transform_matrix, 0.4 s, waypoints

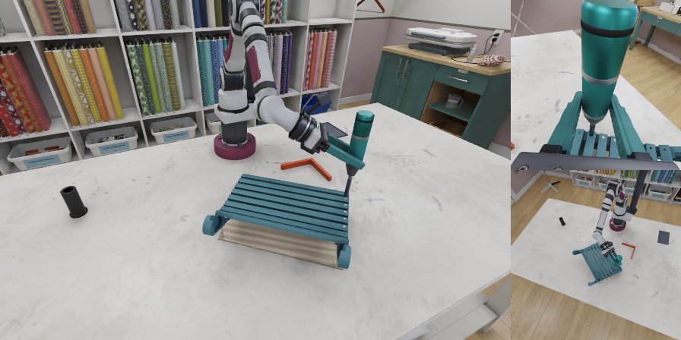R 522 118 220, 49 74 -46, 84 -55 0, 38. Camera 926 -336 564, -75 35 -56, 42 91 0
matrix: 0.255 0.836 0.486 0.522 0.383 -0.549 0.743 0.118 0.888 -0.004 -0.460 0.220; gripper: 0.038

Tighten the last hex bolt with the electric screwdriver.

matrix: 0.256 0.836 0.485 0.522 0.381 -0.548 0.744 0.118 0.888 -0.006 -0.459 0.219; gripper: 0.000
